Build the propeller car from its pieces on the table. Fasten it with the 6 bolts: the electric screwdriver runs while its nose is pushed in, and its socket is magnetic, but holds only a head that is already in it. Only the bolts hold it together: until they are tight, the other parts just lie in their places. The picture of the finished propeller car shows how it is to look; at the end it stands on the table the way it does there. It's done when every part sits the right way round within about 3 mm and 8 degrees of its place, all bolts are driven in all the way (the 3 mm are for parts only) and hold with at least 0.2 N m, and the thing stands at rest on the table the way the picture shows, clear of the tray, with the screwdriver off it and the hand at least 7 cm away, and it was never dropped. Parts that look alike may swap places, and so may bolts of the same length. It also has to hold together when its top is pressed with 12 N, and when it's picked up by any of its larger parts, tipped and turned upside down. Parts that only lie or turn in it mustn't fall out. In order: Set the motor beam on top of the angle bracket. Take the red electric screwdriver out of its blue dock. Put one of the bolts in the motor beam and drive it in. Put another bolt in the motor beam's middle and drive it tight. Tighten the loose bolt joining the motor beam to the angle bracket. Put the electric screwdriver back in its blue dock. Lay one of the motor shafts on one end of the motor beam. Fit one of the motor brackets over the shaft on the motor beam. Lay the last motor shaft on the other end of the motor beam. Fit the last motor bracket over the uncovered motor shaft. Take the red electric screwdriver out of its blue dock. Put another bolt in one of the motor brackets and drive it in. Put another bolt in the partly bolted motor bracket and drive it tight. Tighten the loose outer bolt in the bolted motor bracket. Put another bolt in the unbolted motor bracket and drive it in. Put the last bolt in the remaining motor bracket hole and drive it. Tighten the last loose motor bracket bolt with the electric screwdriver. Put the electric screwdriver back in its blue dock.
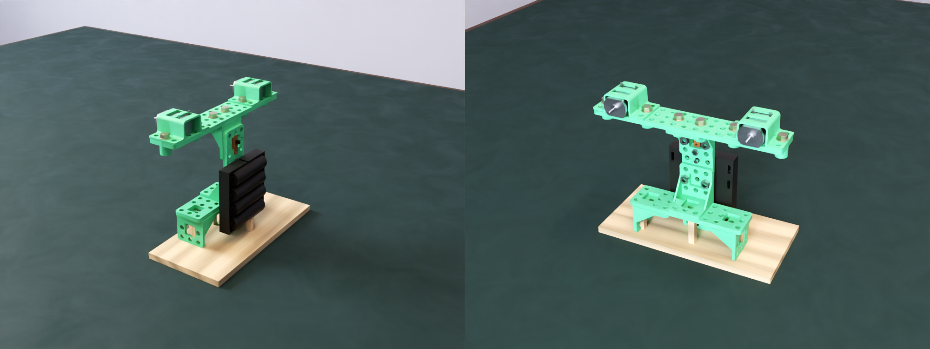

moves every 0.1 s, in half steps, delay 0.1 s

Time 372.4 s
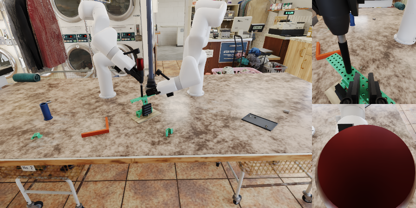C527 R478572475572569489486499401029e403494574 L489597481406533510511501599012e574493533

R500504500
R500508500
hold
R500508500
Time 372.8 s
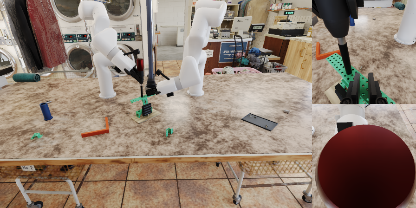C527 R478573475572569489486499401029e403494574 L489597481406533510511500599012e574493533

R500508500
R500510500
hold
hold
